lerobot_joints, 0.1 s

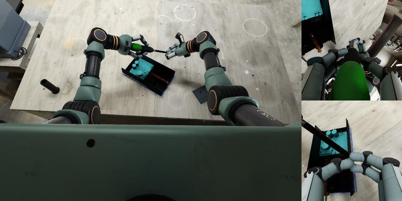R joints 35 0 46 44 -66 24, 658 -87 150, 30 64 -71, 82 -55 -15, 0, tips 0 -5 129, 12 4 130, -12 3 130. L joints 25 -2 71 52 -76 133, 618 37 236, 28 -79 -55, 59 -30 75, 20, tips 0 20 145, 12 -16 146, -12 -17 146. Torso joints 855. Base. Camera 111 1 830, 36 0 -93, 1 -100 0
{"right_j1.pos": 34.8, "right_j2.pos": -0.2, "right_j3.pos": 46.2, "right_j4.pos": 44.1, "right_j5.pos": -65.8, "right_j6.pos": 24.1, "right_grip.pos": 0, "right_thumb_x.pos": 0.0, "right_thumb_y.pos": -4.7, "right_thumb_z.pos": 129.0, "right_index_x.pos": 11.5, "right_index_y.pos": 4.5, "right_index_z.pos": 130.4, "right_middle_x.pos": -11.5, "right_middle_y.pos": 2.9, "right_middle_z.pos": 130.4, "left_j1.pos": 24.6, "left_j2.pos": -2.0, "left_j3.pos": 70.9, "left_j4.pos": 52.1, "left_j5.pos": -75.9, "left_j6.pos": 133.1, "left_grip.pos": 16, "left_thumb_x.pos": 0.0, "left_thumb_y.pos": 20.4, "left_thumb_z.pos": 144.9, "left_index_x.pos": 11.5, "left_index_y.pos": -15.5, "left_index_z.pos": 146.4, "left_middle_x.pos": -11.5, "left_middle_y.pos": -17.3, "left_middle_z.pos": 146.1, "t1.pos": 855.0, "forward.pos": 0.0, "left.pos": 0.0, "turn_left.pos": 0.0}

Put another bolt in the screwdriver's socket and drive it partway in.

{"right_j1.pos": 34.6, "right_j2.pos": -0.3, "right_j3.pos": 46.4, "right_j4.pos": 44.0, "right_j5.pos": -65.8, "right_j6.pos": 24.2, "right_grip.pos": 0, "right_thumb_x.pos": 0.0, "right_thumb_y.pos": -2.6, "right_thumb_z.pos": 127.6, "right_index_x.pos": 11.5, "right_index_y.pos": 1.7, "right_index_z.pos": 128.7, "right_middle_x.pos": -11.5, "right_middle_y.pos": 0.4, "right_middle_z.pos": 128.9, "left_j1.pos": 24.5, "left_j2.pos": -2.2, "left_j3.pos": 71.1, "left_j4.pos": 51.7, "left_j5.pos": -75.8, "left_j6.pos": 130.2, "left_grip.pos": 4, "left_thumb_x.pos": 0.0, "left_thumb_y.pos": -11.5, "left_thumb_z.pos": 128.0, "left_index_x.pos": 11.5, "left_index_y.pos": 10.1, "left_index_z.pos": 133.6, "left_middle_x.pos": -11.5, "left_middle_y.pos": 10.6, "left_middle_z.pos": 131.4, "t1.pos": 855.1, "forward.pos": 0.0, "left.pos": 0.0, "turn_left.pos": 0.0}
